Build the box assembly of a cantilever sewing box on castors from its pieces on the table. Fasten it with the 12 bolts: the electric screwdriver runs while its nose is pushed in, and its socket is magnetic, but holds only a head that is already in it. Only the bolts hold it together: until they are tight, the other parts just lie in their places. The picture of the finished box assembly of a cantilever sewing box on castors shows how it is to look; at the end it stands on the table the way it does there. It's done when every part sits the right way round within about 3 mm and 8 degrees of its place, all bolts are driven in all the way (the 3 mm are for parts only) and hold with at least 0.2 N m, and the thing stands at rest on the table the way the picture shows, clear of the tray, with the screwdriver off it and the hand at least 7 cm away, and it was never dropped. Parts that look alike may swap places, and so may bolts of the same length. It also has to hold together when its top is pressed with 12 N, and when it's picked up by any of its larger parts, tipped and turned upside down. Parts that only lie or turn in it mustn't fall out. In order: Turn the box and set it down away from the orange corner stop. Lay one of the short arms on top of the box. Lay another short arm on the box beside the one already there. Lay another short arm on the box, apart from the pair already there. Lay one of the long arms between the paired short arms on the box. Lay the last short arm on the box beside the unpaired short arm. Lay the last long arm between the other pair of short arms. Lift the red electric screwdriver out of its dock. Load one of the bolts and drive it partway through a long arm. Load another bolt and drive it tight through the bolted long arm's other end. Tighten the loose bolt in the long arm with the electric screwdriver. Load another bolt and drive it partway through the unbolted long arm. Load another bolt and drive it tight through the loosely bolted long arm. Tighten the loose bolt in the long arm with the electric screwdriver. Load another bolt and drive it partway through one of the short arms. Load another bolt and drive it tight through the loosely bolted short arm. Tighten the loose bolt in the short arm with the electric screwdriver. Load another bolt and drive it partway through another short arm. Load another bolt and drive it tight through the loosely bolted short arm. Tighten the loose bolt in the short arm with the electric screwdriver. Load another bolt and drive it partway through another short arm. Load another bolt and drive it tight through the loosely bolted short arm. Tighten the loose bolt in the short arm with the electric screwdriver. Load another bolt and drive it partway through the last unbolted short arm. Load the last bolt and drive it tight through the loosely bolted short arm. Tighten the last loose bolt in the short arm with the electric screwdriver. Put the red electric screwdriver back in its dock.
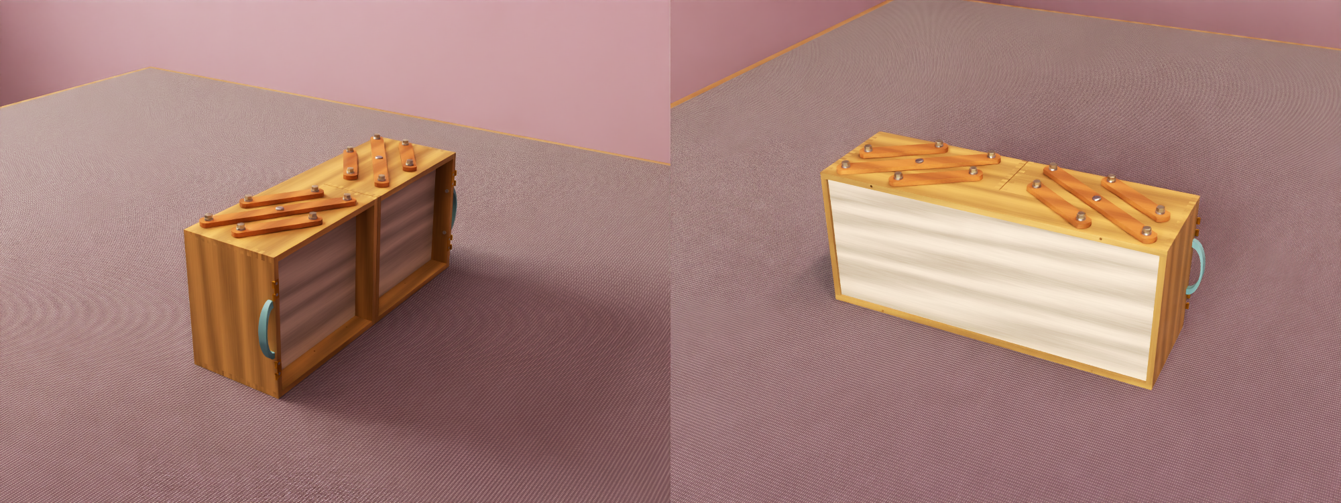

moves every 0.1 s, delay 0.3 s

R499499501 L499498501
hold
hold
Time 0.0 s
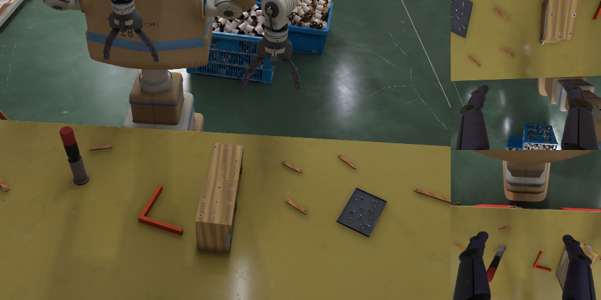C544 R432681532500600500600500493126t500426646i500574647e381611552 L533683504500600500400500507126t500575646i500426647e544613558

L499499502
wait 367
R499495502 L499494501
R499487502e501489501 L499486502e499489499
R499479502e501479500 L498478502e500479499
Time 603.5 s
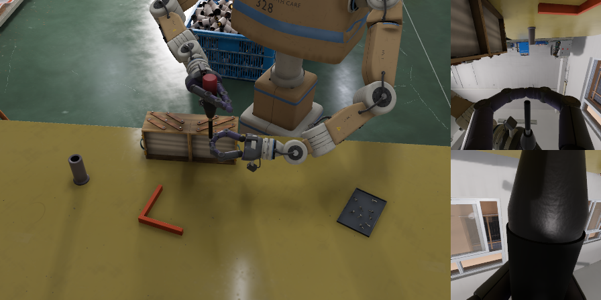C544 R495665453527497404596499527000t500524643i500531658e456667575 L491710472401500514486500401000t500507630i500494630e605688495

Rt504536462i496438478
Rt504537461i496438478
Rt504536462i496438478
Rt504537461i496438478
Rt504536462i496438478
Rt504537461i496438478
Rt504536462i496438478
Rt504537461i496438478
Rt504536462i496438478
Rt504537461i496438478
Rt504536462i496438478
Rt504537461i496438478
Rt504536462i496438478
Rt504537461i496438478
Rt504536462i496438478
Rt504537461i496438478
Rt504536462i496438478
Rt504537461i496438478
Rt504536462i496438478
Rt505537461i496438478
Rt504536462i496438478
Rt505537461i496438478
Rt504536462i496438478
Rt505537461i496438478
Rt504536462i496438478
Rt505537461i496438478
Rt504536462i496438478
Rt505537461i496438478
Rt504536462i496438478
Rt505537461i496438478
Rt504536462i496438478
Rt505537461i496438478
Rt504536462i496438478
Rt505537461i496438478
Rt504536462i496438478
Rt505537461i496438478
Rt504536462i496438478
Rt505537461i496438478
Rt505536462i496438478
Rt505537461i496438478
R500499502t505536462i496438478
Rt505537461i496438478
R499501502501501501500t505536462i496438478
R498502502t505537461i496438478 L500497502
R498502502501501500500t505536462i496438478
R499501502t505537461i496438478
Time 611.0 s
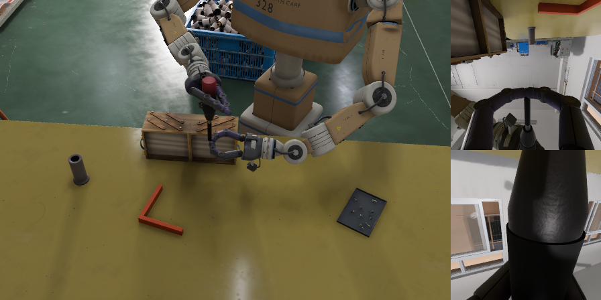C544 R494667454525497403597499525000t500524643i500531658e457669575 L490710472401500514486500401000t500507630i500494630e605688495

R502499502501497500500t505537460i496438478
R502499502501495500500t505536462i496438478 Li500502499
R501498502501496500500t505536462i496438478
Rt505536462i496438478
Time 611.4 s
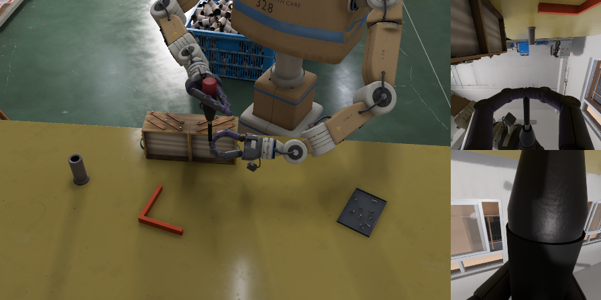C544 R495668454526497404596499526000t500524643i500531658e457669575 L491710472401500514486500401000t500507630i500493630e605688495

R500498502500501500500t505536462i496438478
R498498502500504500500t505536462i496438478
R498499501501506500500t505536462i496438478
R497498500501507500500t505536462i496438478
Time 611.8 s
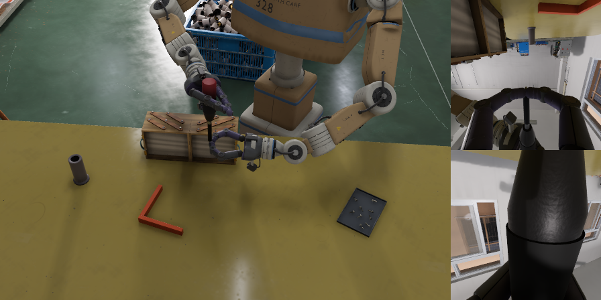C544 R495668454530498405595499530000t500524643i500531658e456668575 L490710472401500514486500401000t500507630i500493630e605688495

R498498501500506500500t505536462i496438478
R498498502500505500500t505536462i496438478
R500499503t505536462i496438478
R501499503501499500500t505536462i496438478
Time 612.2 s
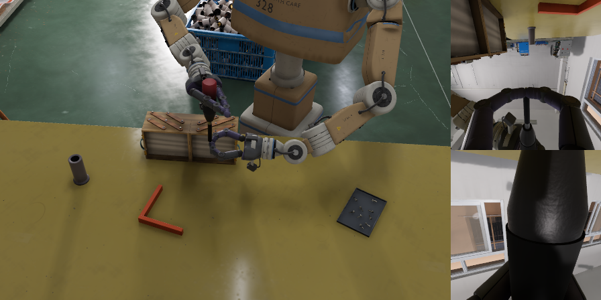C544 R494668453522498403597499522000t500524643i500531658e457669575 L491710472401500514486500401000t500507630i500493630e605688495

R501499502501497500500t505536462i496438478
R501498502500495500500t505536462i496438478 Lt500498499
R501498502500496500500t505536463i496438478
R501498502t505536463i496438478
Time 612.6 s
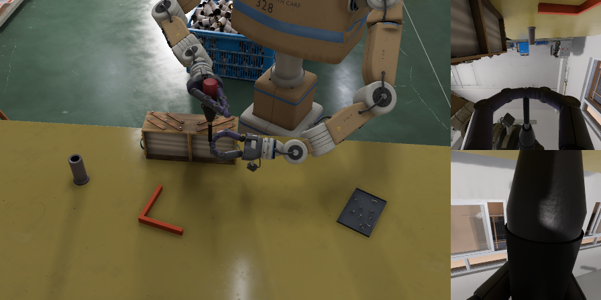C544 R494668454521498402598499521000t500524643i500531658e458670575 L491710472401500514486500401000t500507630i500493631e605688495

R501498501t505537461i496438478
R501498501t505536462i496438478
R501496502t505537461i496438478
R501495502t505536462i496438478
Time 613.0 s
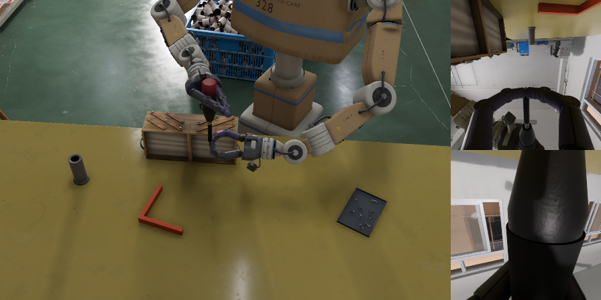C544 R494668454525497403597499525000t500524643i500531658e457670576 L490710472401500514486500401000t500507630i500493631e605688495

R500493502t505537461i496438478
R500490502t505536462i496438478
R500489502t505537461i496438478
R501490502t505536462i496438478
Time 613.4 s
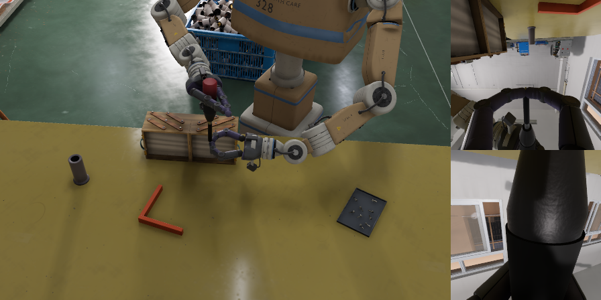C544 R495668454525497403597499525000t500524643i500531658e457669575 L490710472401500514486500401000t500507630i500493631e605688495

R500493502t505537461i496438478 Li500503499
Rt505536462i496438478 L501499502
Rt505537461i496438478
Rt505536462i496438478
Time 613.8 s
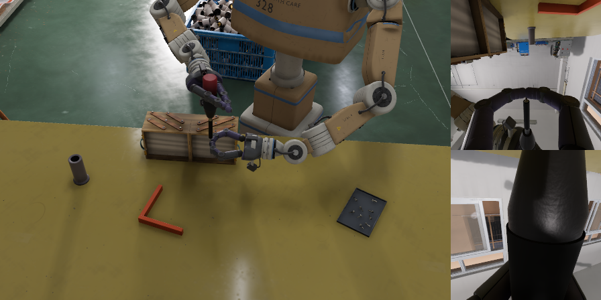C544 R495664454525497403597499525000t500524643i500531658e456668575 L491710472401500514486500401000t500506629i500494630e605688495

Rt505537460i496438478
Rt505536462i496438478
Rt505536462i496438478
Rt505536462i496438478
Rt505536462i496438478
Rt505536462i496438478
Rt505536462i496438478
Rt505536462i496438478
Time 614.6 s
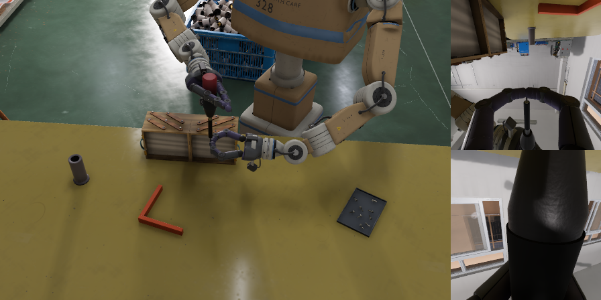C544 R495664454525497403597499525000t500524643i500531658e456668575 L491710472401500514486500401000t500506629i500495630e605688495

Rt505536462i496438478
Rt505536462i496438478
Rt505536462i496438478
Rt505536462i496438478
Rt505536462i496438478
Rt505536462i496438478
Rt505536462i496438478
Rt505536462i496438478
Rt505536462i496438478
Rt505536462i496438478
Rt505536462i496438478
Rt505536462i496438478
Rt505536462i496438478
Rt505536462i496438478
Rt505536462i496438478
Rt505536463i496438478
Rt505536463i496438478
Rt505536463i496438478
Rt505537461i496438478
Rt505536462i496438478
Rt505537461i496438478
Rt505536462i496438478
Rt505537461i496438478
Rt505536462i496438478
Rt505537461i496438478
Rt505536462i496438478
Rt505537461i496438478
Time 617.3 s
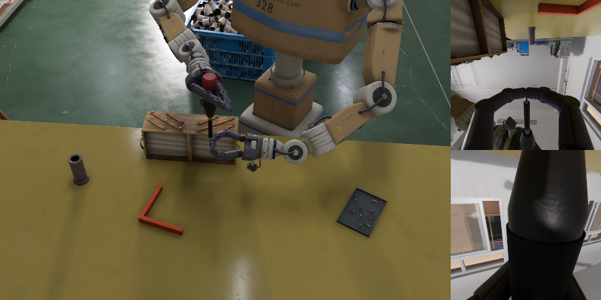C544 R495664454525497403597499525000t500524643i500531658e456668575 L491710472401500514486500401000t500506629i500495630e605688495

Rt505536462i496438478
Rt505537461i496438478
Rt505536462i496438478
Rt505537461i496438478
Rt505536462i496438478
Rt505537461i496438478
Rt505536462i496438478
Rt505537461i496438478
Rt505536462i496438478
Rt505537461i496438478
Rt505536462i496438478
Rt505537461i496438478
Rt505536462i496438478
Rt505537460i496438478
Rt505536462i496438478
Rt505536462i496438478
Rt505536462i496438478
Rt505536462i496438478
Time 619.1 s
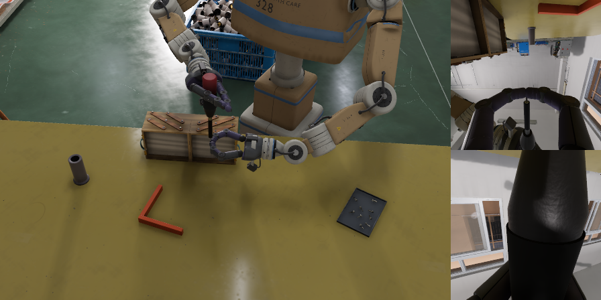C544 R495664454525497403597499525000t500524643i500531658e456668575 L491710472401500514486500401000t500506629i500495630e605688495

Rt505536462i496438478
Rt505536462i496438478
Rt505536462i496438478
Rt505536462i496438478
Rt505536462i496438478
Rt505536462i496438478
Rt505536462i496438478
Rt505536462i496438478
Rt505536462i496438478 Lt500501500i500500499
Rt505536462i496438478 Lt500504500i500496500
Rt505536462i496438478 Lt500506500i500494500
Rt505536462i496438478
Rt505536462i496438478
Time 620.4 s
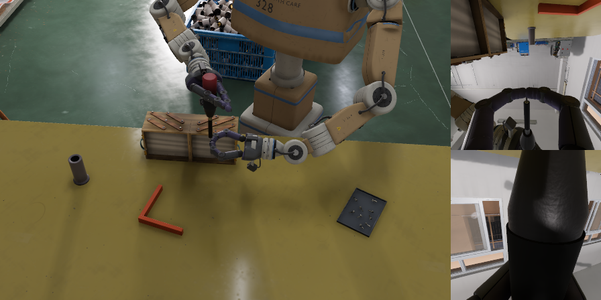C544 R495664454525497403597499525000t500524643i500531658e456668575 L491710472401500514486500401000t500506629i500495630e605688495

Rt505536462i496438478 Lt500503501i500496501
Rt505536462i496438478 L502498501
Rt505536462i496438478 L505498501
R501499503t505536462i496438478 L509498502t500501500i500499500
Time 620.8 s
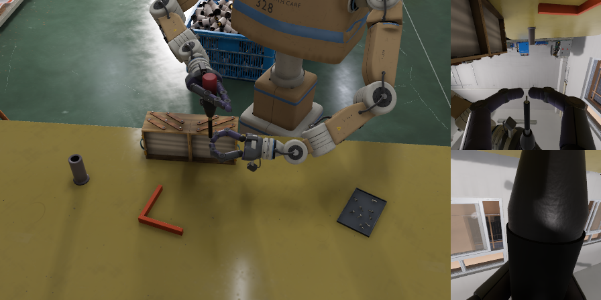C544 R495664454525497403597499525000t500524643i500531658e456668575 L491710472401500514486500401006t500512630i500489630e605688495

R503499507t505536462i496438478 L513497503499501499500
R505501514t505536462i496438478 L518495507499502497500
R508502521501499500500t505536463i496438478 L521492513498503494500
R511505528t505536463i496438478 L524490523497505490500
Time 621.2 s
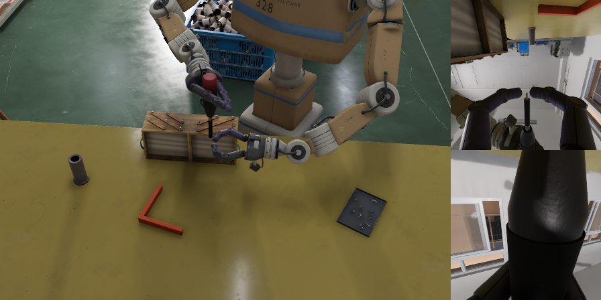C544 R495664454525497403597499525000t500524643i500531658e456668575 L493710472401501514486500401011t500514630i500486631e607689495

R514506533t505536463i496438478 L527488530496507488500
R516507536501499500500t505537461i496438478e489509518 L528486534495508486500
R516507536t505536462i496438478 L528486535495509485500
R516506537t505537461i496438478 L529485536496509485500
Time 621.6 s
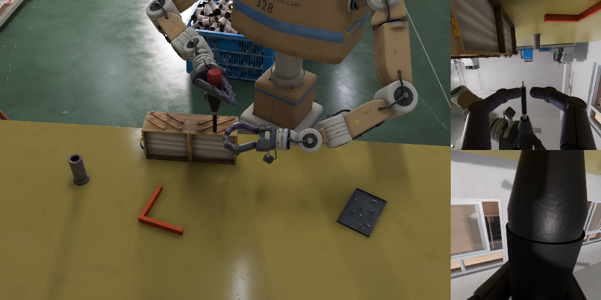C544 R498667463525498403597499525000t500524643i500531658e453671580 L502708479402512518481499402011t500514630i500486631e618687493

R516507537501499500500t505536462i496438478 L528486535496509486500
R515505536t505536462i496438478 L526486533496509486500
R514506534t505537461i496438478 L523487531496508487500
R513507531500499500500t505537461i496438478 L518490524497507490500
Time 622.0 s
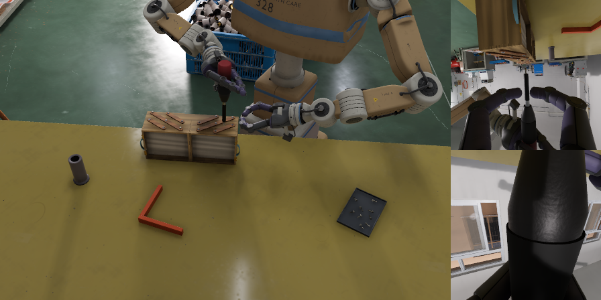C544 R505670478526498403597498526000t500524643i500531658e449676588 L514703493410533527471498404011t500514630i500486631e631678490

R511509525t505537461i496438478 L513493517498505493500
R507508516t505536462i496438478 L506496509499503496500
R504508509t505537461i496438478e500502504 L502497505500502498500
R502505504t505536462i496438478 L500498502
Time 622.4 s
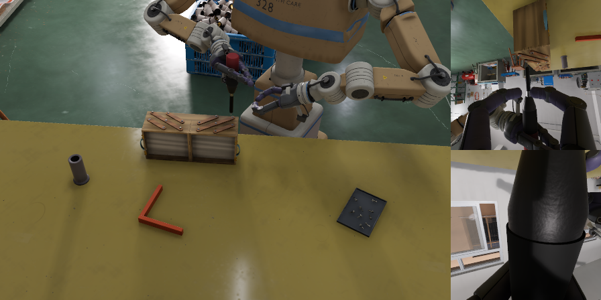C544 R510673492527498404596498527000t500524643i500531658e447682595 L523699504419548533461499408011t500514630i500486631e635670487

R501502502t505537461i496438478
R500501501t505536462i496438478
Rt505537461i496438478
Rt505536462i496438478
